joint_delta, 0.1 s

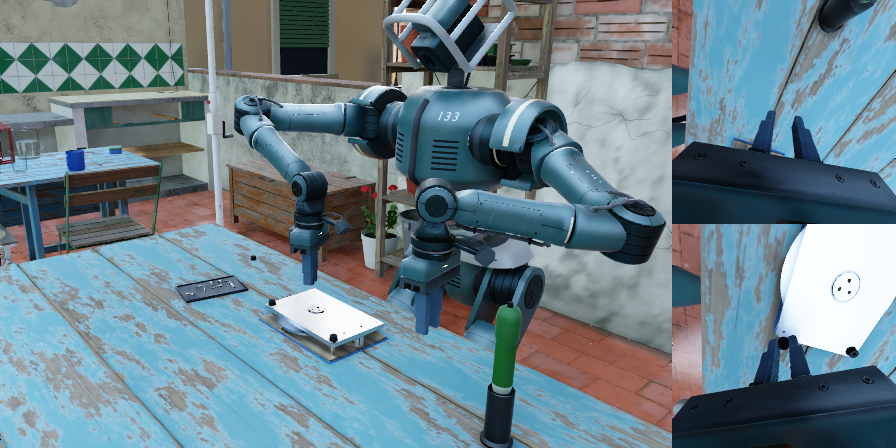R joints 96 33 -116 119 -97 67 -33, 356 -109 63, 0 0 -100, 87 49 0, 15. L joints 59 60 -59 112 -103 99 -33, 418 283 123, 0 0 -100, 99 17 0, 24. Torso joints 354. Base. Camera 1112 856 567, -62 -72 -30, -76 65 1

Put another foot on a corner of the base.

R497497499498498499502494
